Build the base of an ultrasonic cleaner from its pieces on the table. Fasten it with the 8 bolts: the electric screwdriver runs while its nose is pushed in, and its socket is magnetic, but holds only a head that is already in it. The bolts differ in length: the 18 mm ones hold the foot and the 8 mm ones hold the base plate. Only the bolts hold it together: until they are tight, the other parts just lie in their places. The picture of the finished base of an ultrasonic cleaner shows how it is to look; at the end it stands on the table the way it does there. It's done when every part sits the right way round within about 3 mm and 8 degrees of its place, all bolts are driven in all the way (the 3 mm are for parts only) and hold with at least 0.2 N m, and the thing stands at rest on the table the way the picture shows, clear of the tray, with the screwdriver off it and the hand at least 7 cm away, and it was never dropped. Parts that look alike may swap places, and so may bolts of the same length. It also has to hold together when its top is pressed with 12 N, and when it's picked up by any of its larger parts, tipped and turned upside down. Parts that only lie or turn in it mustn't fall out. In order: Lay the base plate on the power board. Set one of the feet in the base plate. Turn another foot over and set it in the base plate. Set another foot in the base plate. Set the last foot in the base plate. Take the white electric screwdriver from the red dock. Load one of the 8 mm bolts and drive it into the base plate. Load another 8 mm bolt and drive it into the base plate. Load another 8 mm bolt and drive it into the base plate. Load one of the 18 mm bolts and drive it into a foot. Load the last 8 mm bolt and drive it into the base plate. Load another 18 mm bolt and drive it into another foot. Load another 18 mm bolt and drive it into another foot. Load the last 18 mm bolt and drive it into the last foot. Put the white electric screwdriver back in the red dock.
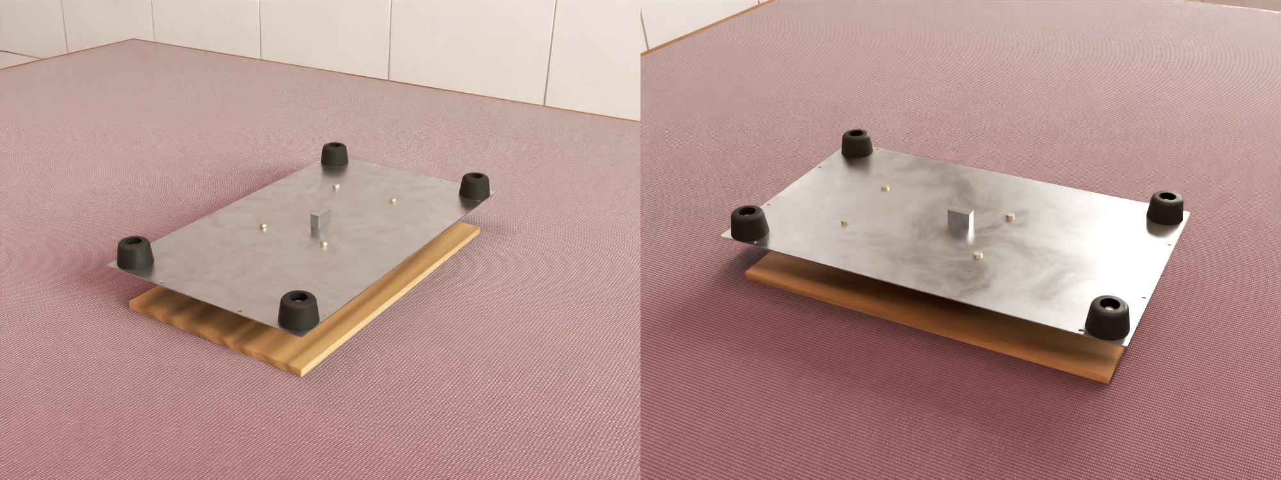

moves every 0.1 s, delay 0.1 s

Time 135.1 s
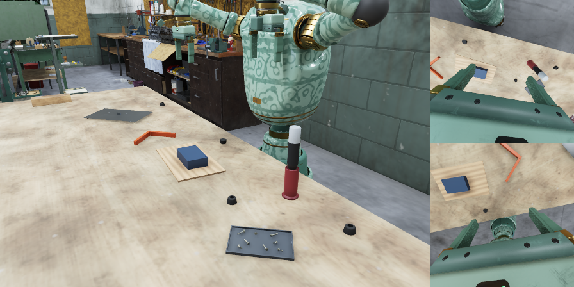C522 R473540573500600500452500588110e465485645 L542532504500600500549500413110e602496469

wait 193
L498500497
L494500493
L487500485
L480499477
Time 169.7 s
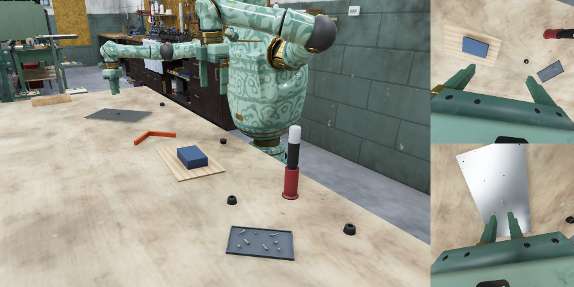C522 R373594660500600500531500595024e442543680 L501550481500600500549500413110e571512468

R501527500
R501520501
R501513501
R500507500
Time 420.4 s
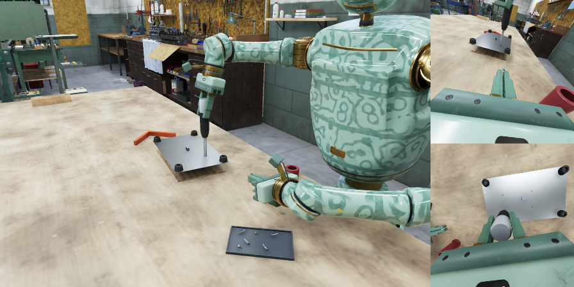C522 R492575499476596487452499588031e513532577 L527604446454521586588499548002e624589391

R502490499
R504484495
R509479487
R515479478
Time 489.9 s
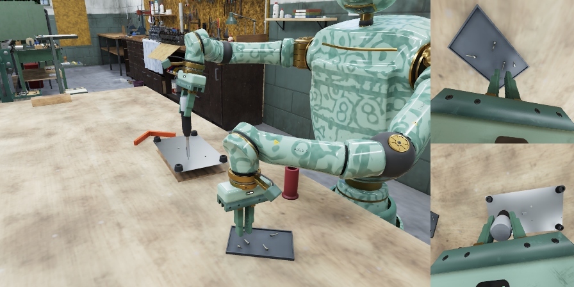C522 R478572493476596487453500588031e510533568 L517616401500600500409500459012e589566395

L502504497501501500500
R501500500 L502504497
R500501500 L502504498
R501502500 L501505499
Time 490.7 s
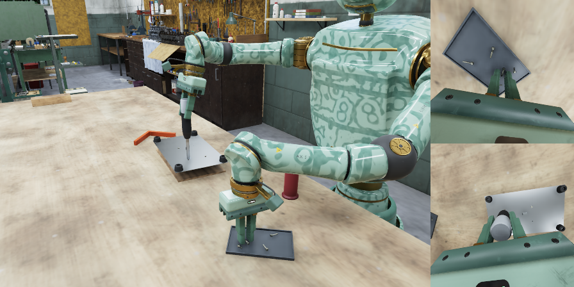C522 R478574493476596487453500588031e511534568 L518620399500600501408500460012e591567395

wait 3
R500502500
hold
R500503500
hold
R501502500
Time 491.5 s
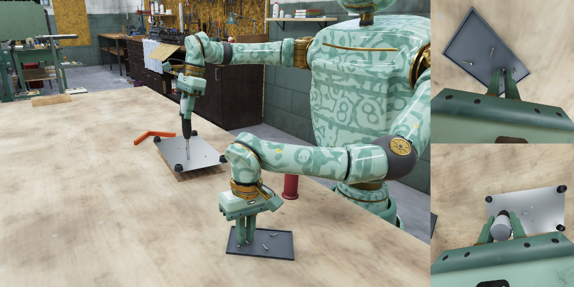C522 R478574493476596487453500588031e511534568 L518621399500600501408500460012e590568395

hold
hold
hold
R500503500
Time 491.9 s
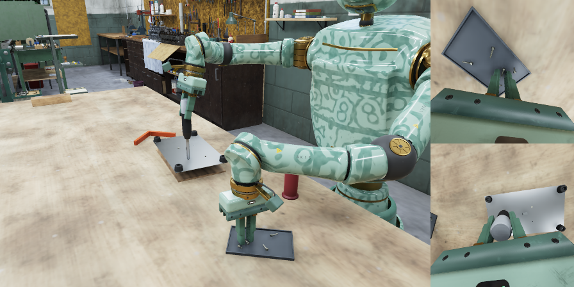C522 R478574493476596487453500588031e511534568 L518621399500600501408500460012e590568395

hold
hold
hold
hold
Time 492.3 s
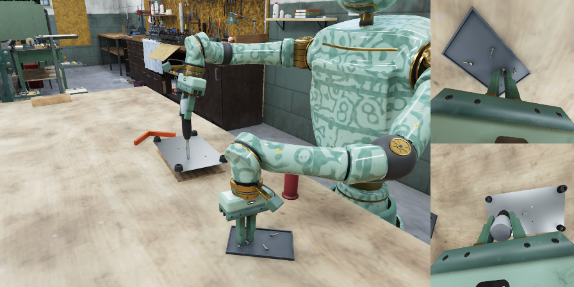C522 R478574493476596487453500588031e511534568 L518621399500600501408500460012e590568395

hold
hold
hold
hold
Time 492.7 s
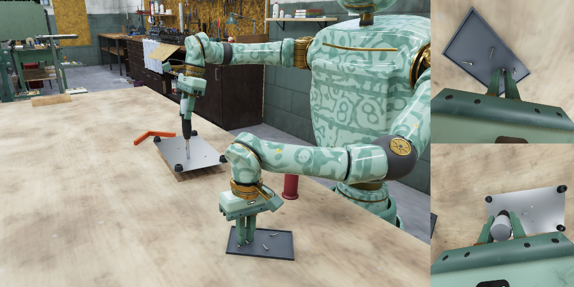C522 R478574493476596487453500588031e511534568 L518621399500600501408500460012e590568395

hold
hold
hold
hold
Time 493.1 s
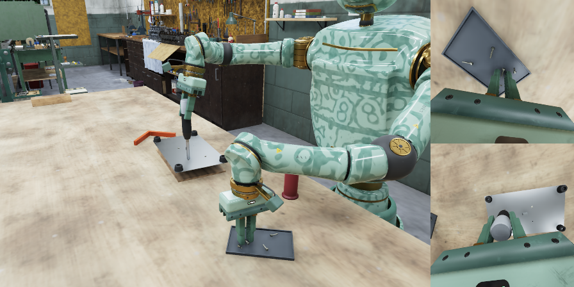C522 R478574493476596487453500588031e511534568 L518621399500600501408500460012e590568395

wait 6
R501502500
hold
hold
R501503501 L500501500
hold
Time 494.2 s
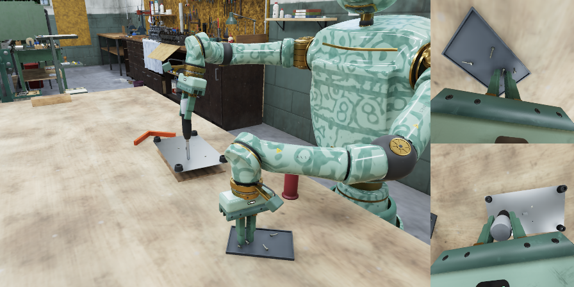C522 R478574493476596487453500588031e511534568 L518621399500600501408500460012e590568395

R500503500
R500503500
R500504500
hold
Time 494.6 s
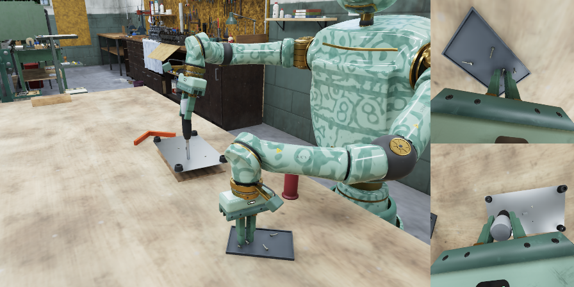C522 R478574493476596487453500588031e511534568 L518621399500600501408500460012e590568395

R500504500
hold
R500504500
R500505500
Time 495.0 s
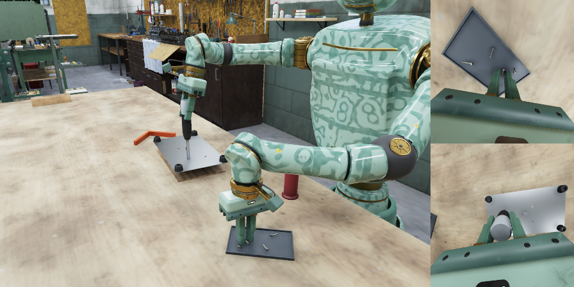C522 R478575493476596487453500588031e511534568 L518621399500600501408500460012e590568395

hold
hold
R500505500
hold
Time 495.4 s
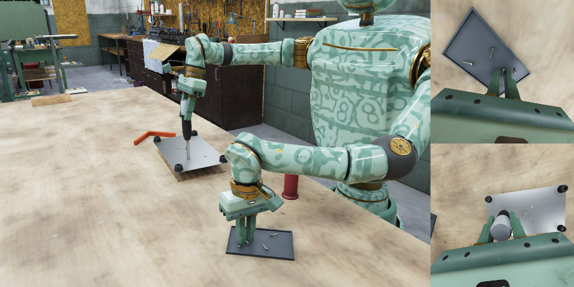C522 R478575493476596487453500588031e511534568 L518621399500600501408500460012e590568396

hold
R500505500
R500505501
hold
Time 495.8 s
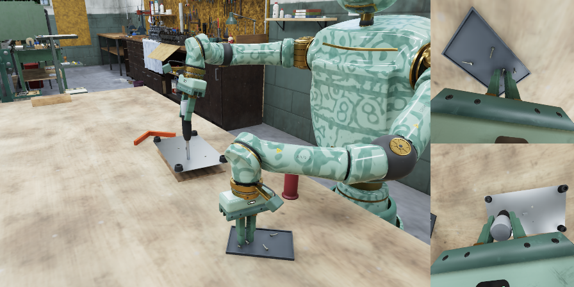C522 R478575493476596487453500588031e511535568 L518621399500600501408500460012e590568396

hold
hold
hold
hold
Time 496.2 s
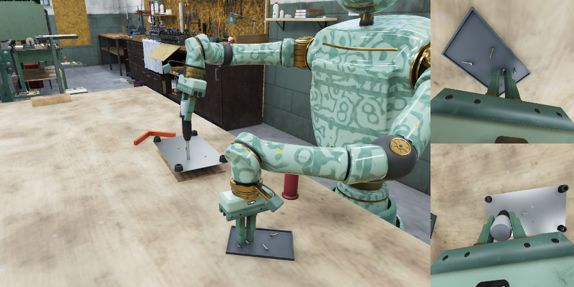C522 R478575493476596487453500588031e511535569 L518621399500600501408500460012e590568396

hold
hold
hold
hold
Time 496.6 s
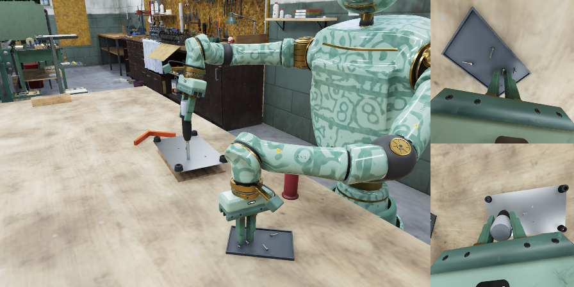C522 R478575493476596487453500588031e511535569 L518621399500600501408500460012e590568395

hold
hold
hold
hold
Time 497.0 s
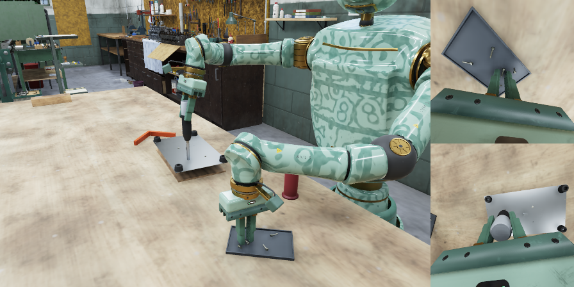C522 R478575493476596487453500588031e511535569 L518621399500600501408500460012e590568395

hold
hold
hold
hold
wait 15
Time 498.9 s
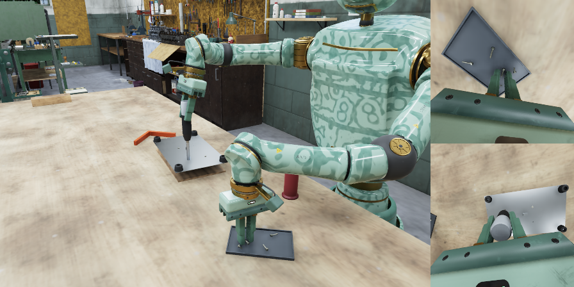C522 R478575493476596487453500588031e511535569 L518621399500600501408500460012e590568395

hold
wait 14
L500501500500500500497
R500502500
R500498500 L500501500500500500497
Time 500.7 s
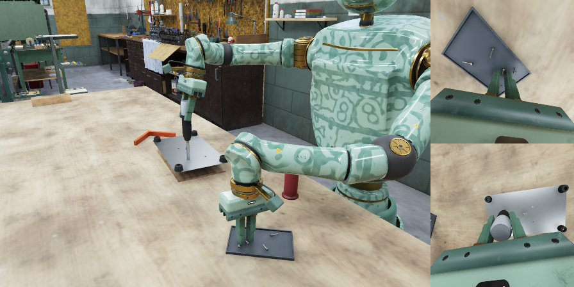C522 R478575493476596487453500588031e511535569 L518621399500600501408500460008e590568395

R500492500
R500486500 L500501500500500500497
R500480500
R500481500 L501501501
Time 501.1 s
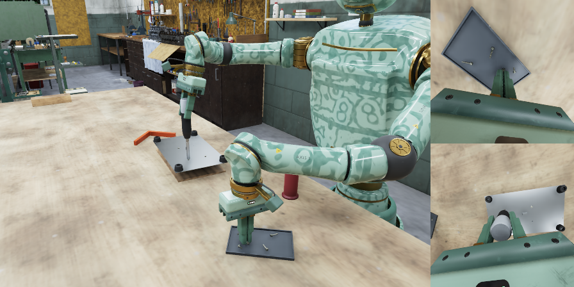C522 R477573493476596487453500588031e511533568 L518621399500600501408500460002e591568395

R500489500 L501501501500500500505
hold
hold
hold
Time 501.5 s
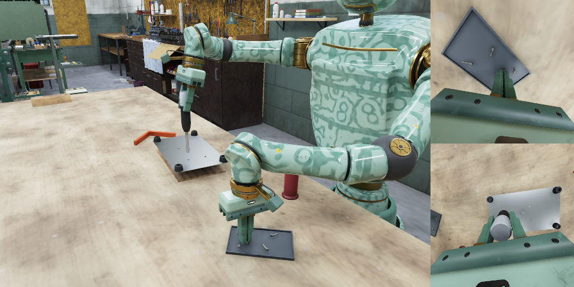C522 R477568493476596487453500588031e510530568 L518621399500600501408500460002e591568395

L500498500
L500494501500499500500
L500488502501497500500
L501485504503493501500
L502485509507485502500
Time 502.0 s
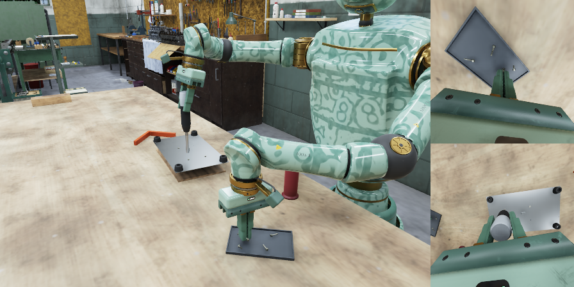C522 R477568493476596487453500588031e510531568 L518618400500600502410500457002e590567395

L503487514511476503500
L504491518516467503500
L504495521520460502500
L505496523523457500500
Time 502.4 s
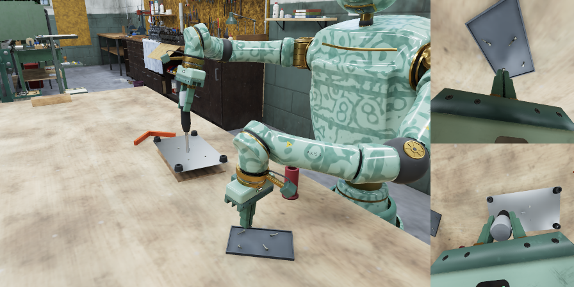C522 R477568493476596487453500588031e510531568 L519613406492598518433508426002e594567391

L505496524525457497500
L504496524527458494500
L503496524528459492500
L503495523530461489500
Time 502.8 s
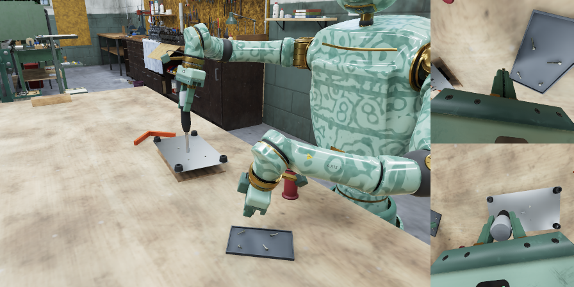C522 R477568493476596487453500588031e510531568 L521612416479588542488540409002e603573388

L504494523531463487500e520518502
L505494522532465484500
L505495523534467482500
L505495522535470480500
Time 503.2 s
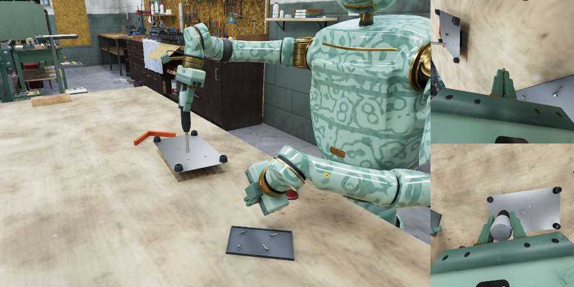C522 R477568493476596487453500588031e510530568 L522609425467570563543571444002e611579388

L505495521535473479500
L505494522536476477500
L505493522537479475500
L505493521538482473500
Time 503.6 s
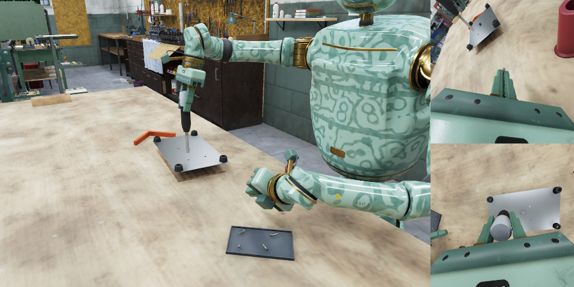C522 R477568493476596487453500588031e510530568 L524607434459546579577563504002e619586389

L506493520538485473500
L505494519535489476500
L503495518529492480500
L501497514521495485500
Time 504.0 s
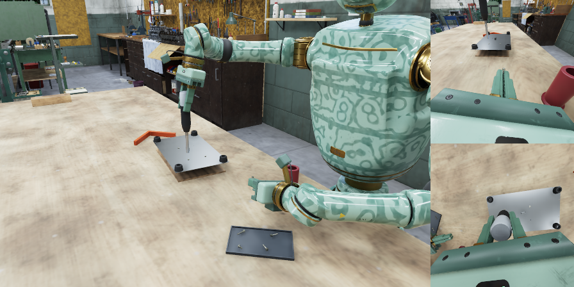C522 R477568493476596487453500588031e510530568 L526605442454519587589517543002e624591393

L500498510513497490500
L500499507507499496500
L500499505502500499500
hold
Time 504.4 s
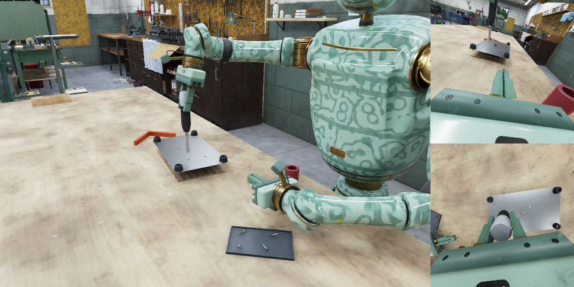C522 R477568493476596487453500588031e510530568 L526604446453510587588498548002e625593396

hold
hold
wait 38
R503498498
R507496494
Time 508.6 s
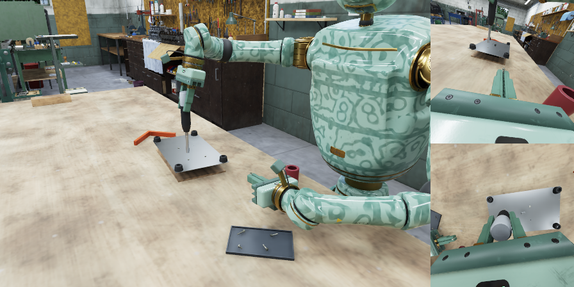C522 R477568493476596487453500588031e510530568 L526604447453510588588499548002e624593396

R513494489
R521492483
R528490477
R534488469
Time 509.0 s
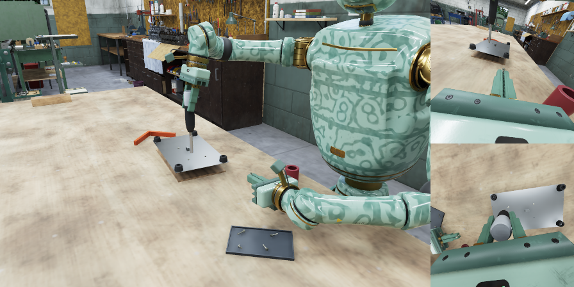C522 R482566488476596487453500588031e510529565 L526604447453510588588499548002e624593396

R537487463
R539487461
R539487461e501485460
R540487462
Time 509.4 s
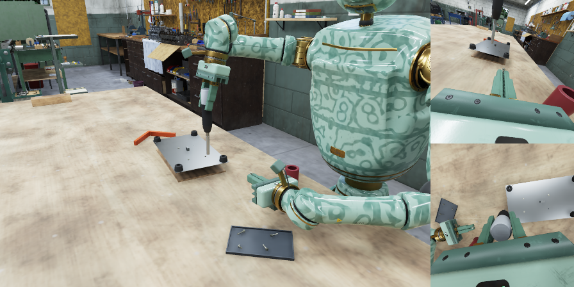C522 R497562473476596488453500588031e509522552 L526604447453510588588499548002e624593396

R539487462
R539487463
R537488465
R533492470e511490465
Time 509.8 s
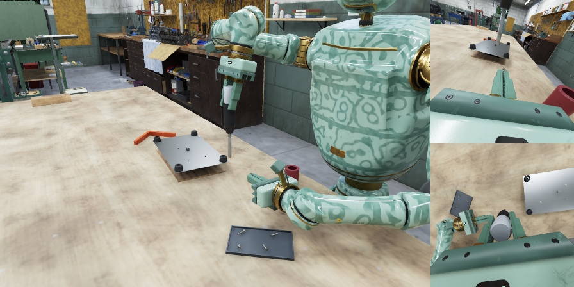C522 R513557457476596488453500588031e511515534 L526604447453510588588499548002e624593396

R526497476 Le500503502
R517502484 L500500500
R510502491
R505506497
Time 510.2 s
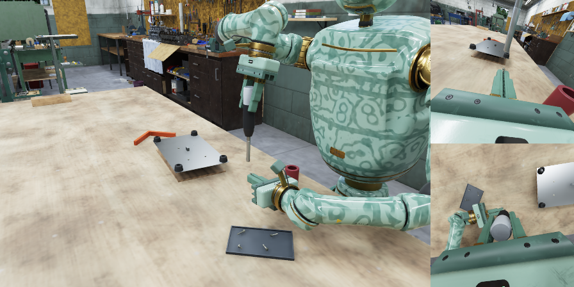C522 R523556446476596488453500588031e515511522 L526604446453510588588499548002e624594397

R501505499
R500503501
hold
R501499501
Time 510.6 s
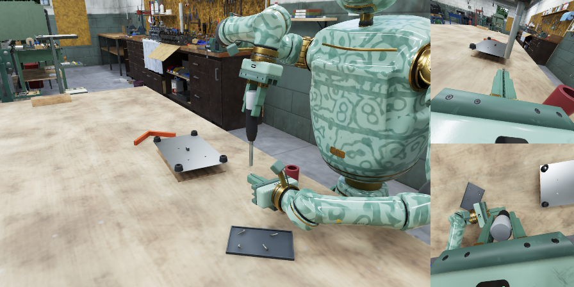C522 R524558445476596487453500588031e515513521 L526605447453510588588499548002e624594397

hold
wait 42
R501501500
R501503500
R501506501
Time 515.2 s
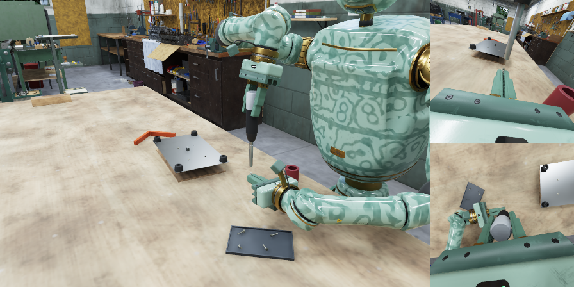C522 R525559445476596487453500588031e515513521 L526604447453510588588499548002e624594397

R501507501
R501506501
R501505501
R501503501
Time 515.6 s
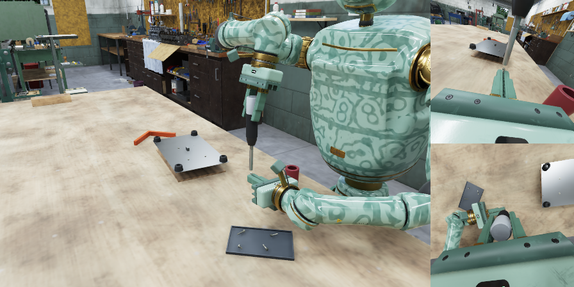C522 R525562445476596487453500588031e515515521 L526604447453510588588499548002e624594397

R501502501
R501502500
R501502500
R501503501
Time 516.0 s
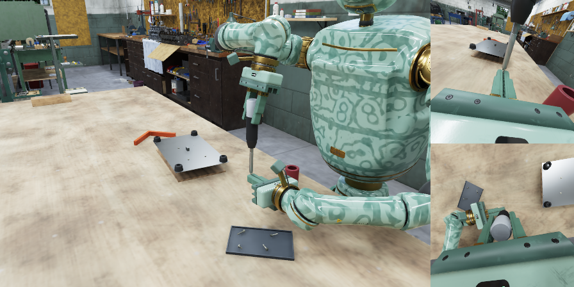C522 R525564445476596487453500588031e514516521 L526604447453510588588499548002e624594397

R500504501
R500505501
R500506500
R501506500
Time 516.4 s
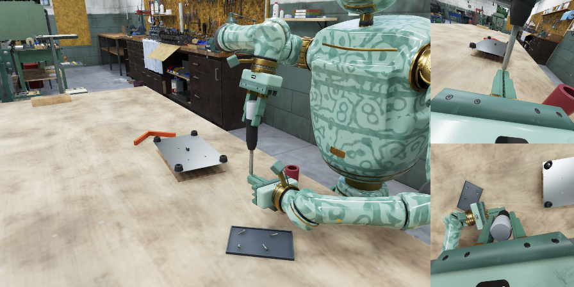C522 R525565445477596487453500588031e514517521 L526605447453511587588499548002e624594397

R501505500
R501502500
R500500501
R500498501
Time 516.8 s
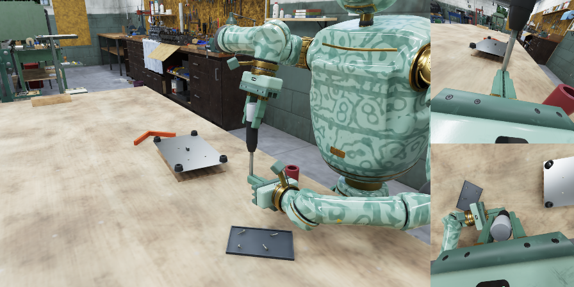C522 R525566445476596487452500588031e514517521 L526605447453511587588499548002e624594397

R501498501
hold
hold
hold
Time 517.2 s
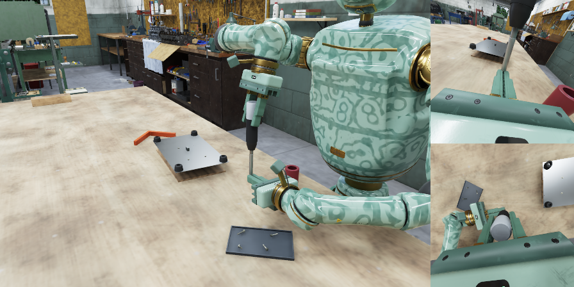C522 R525565445476596487453500588031e514517521 L526605447453511587588499548002e624594397

hold
hold
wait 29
L501498501501500500514
L501498501501500500511
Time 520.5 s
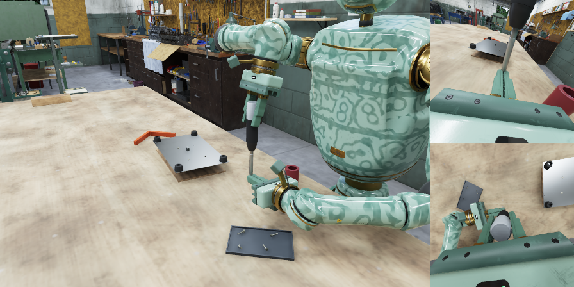C522 R525565445476596487453500588031e514517521 L526605447453511587588499548002e624594397

R500500500
L500501500
hold
hold
